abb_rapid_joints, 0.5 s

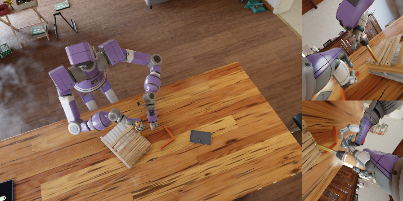R joints 67 18 -55 108 8 -53 -42, 592 57 966, 92 -9 -37, 8 100 -5, 0, tips 66 96 78, 21 31 75, 5 28 62, -11 27 53. L joints 64 58 -61 112 13 -30 53, 556 154 867, 41 -19 -89, -81 38 -45, 3, tips 17 -34 106, 18 -60 108, 6 -43 74, -10 -40 66. Torso joints 420. Base. Camera 1215 -187 2397, -47 26 -84, 57 82 -7
T_ROB_R: MoveAbsJ [67.2,18.2,-54.5,108.2,8.3,-52.6,-42.0], vmax, fine, tool0;
T_ROB_R: g_MoveTo 0.0;
T_ROB_R: Set_thumb [65.9,95.7,78.4];
T_ROB_R: Set_index [21.3,31.4,74.7];
T_ROB_R: Set_middle [5.1,28.2,61.7];
T_ROB_R: Set_ring [-11.3,27.2,52.7];
T_ROB_L: MoveAbsJ [64.0,57.6,-60.6,111.9,13.3,-29.9,52.7], vmax, fine, tool0;
T_ROB_L: g_MoveTo 2.6;
T_ROB_L: Set_thumb [17.2,-34.1,106.2];
T_ROB_L: Set_index [18.1,-60.1,107.9];
T_ROB_L: Set_middle [6.5,-43.3,73.7];
T_ROB_L: Set_ring [-9.9,-39.9,65.6];
Set_torso [419.8];
Set_base [0.0,0.0,0.0];

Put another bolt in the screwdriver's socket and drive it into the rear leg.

T_ROB_R: MoveAbsJ [66.9,18.1,-54.8,107.3,8.2,-51.6,-42.1], vmax, fine, tool0;
T_ROB_R: Set_thumb [64.4,95.5,79.9];
T_ROB_R: Set_index [20.9,31.5,69.4];
T_ROB_R: Set_middle [5.7,30.2,59.1];
T_ROB_R: Set_ring [-11.5,29.7,50.2];
T_ROB_L: MoveAbsJ [64.0,57.6,-60.7,111.8,13.4,-29.9,52.7], vmax, fine, tool0;
T_ROB_L: g_MoveTo 3.1;
T_ROB_L: Set_thumb [17.6,-33.4,106.2];
T_ROB_L: Set_index [18.1,-60.0,107.8];
T_ROB_L: Set_middle [6.5,-43.4,74.0];
T_ROB_L: Set_ring [-9.9,-40.0,65.1];
Set_base [-0.1,-0.1,0.0];
